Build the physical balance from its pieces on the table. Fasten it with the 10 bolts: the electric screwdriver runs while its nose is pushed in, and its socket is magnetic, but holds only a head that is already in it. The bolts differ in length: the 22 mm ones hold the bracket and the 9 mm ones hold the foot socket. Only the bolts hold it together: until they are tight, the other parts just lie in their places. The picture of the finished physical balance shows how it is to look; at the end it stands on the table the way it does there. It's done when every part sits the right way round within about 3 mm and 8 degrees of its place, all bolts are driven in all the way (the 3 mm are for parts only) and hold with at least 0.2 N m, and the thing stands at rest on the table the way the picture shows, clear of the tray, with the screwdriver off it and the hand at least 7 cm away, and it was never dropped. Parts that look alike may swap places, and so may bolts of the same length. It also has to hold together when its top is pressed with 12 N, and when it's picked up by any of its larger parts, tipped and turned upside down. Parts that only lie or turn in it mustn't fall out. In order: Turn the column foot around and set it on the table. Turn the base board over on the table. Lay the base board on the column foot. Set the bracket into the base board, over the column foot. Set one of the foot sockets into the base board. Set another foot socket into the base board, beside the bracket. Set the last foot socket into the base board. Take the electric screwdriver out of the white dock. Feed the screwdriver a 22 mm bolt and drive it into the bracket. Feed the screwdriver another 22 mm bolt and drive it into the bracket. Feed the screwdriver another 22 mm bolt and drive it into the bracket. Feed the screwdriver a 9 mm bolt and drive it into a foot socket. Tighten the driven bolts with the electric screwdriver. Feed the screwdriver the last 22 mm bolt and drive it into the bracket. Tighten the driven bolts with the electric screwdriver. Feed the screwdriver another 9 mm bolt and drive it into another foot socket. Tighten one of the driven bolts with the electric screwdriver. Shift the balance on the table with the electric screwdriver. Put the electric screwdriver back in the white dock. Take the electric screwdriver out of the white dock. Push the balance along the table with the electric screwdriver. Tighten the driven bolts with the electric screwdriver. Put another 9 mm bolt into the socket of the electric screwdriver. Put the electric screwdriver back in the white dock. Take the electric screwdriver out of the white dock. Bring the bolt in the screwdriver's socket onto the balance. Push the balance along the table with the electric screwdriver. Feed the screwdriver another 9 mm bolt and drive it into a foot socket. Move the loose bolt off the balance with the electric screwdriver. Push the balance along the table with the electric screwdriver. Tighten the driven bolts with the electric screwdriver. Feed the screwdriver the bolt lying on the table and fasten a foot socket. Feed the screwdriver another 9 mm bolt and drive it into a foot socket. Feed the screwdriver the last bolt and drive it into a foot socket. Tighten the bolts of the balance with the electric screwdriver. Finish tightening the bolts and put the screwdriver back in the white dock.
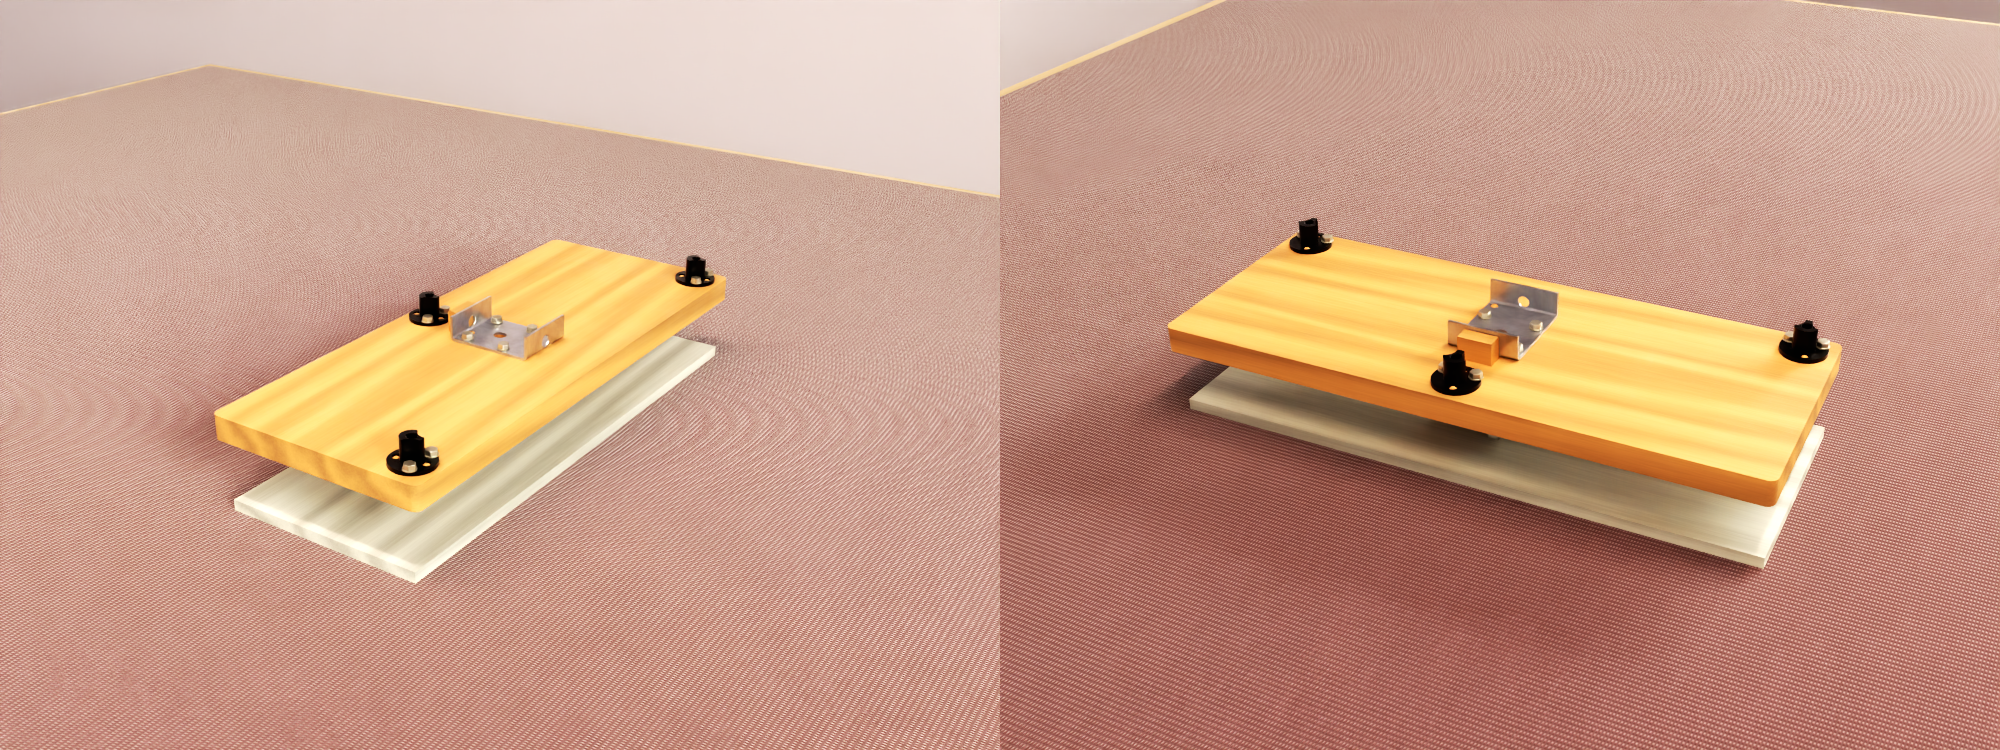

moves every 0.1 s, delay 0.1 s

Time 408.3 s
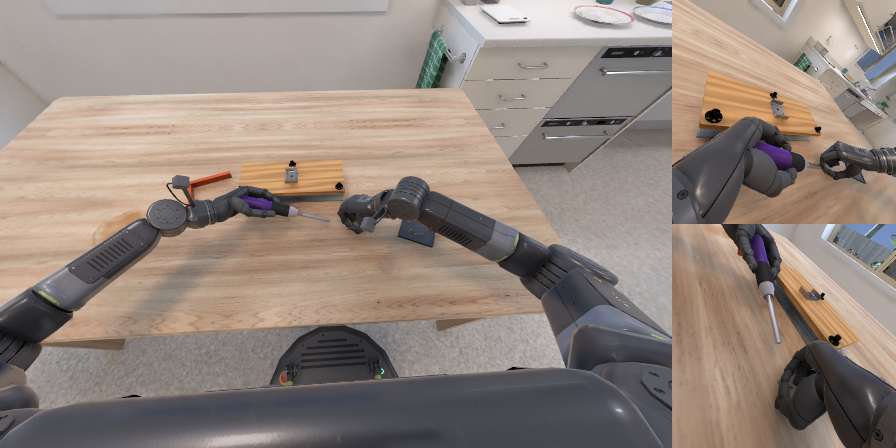C558 R508640333486598488429498570000t517538605i519551607m507544571r490540563l479539557e600599283 L457621335594534489495481402023t516472624i523434625m506434624r490457556l478458551e375592247 E497553

R500489499m500500497l500501498
R500490499t501503500m500500497r500501498
R500493499l500501499
R501496499i501497498r500501499l500501499 Lt501480494
